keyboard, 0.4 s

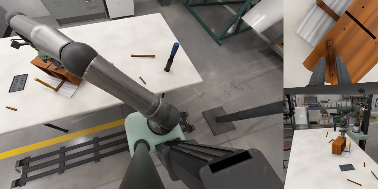R -501 450 395, -12 99 -5, -41 0 91, 18. Base. Camera 630, 0 91 40, 100 0 0

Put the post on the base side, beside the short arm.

> r28
